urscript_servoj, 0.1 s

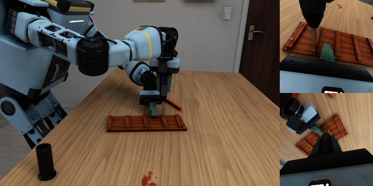R joints 96 27 -68 83 71 -100 -28, 568 -162 140, 1 1 -100, 98 -20 0, 30. L joints 73 5 -71 67 -96 32 -45, 532 -165 23, 17 -85 -50, -98 -19 -1, 0. Torso joints 421. Base. Camera 581 -1079 431, -11 94 -32, 99 12 1
servoj([1.6706, 0.4788, -1.1833, 1.4472, 1.2462, -1.7429, -0.4888]) # right
rq_move(187) # right
servoj([1.2675, 0.0874, -1.2381, 1.1634, -1.6759, 0.5632, -0.7923]) # left
rq_move(255) # left
set_torso([0.421])
set_base([0.000, 0.000, 0.0000])

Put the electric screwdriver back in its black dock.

servoj([1.6654, 0.4784, -1.1861, 1.4397, 1.2420, -1.7344, -0.4944]) # right
rq_move(255) # right
servoj([1.2676, 0.0768, -1.2499, 1.1303, -1.6801, 0.5771, -0.7943]) # left
set_torso([0.420])
